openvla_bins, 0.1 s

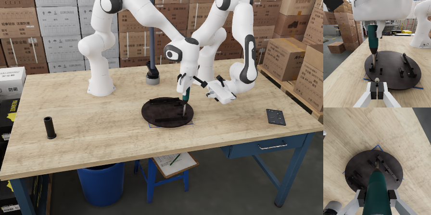R 134 -91 1515, -4 83 56, -45 48 -75, 36. L 271 -71 1608, -93 28 -23, -35 -53 77, 2. Camera 961, 4 -83 -56

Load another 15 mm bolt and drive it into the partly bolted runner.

128 126 127 128 128 128 85 128 128 128 128 128 128 0
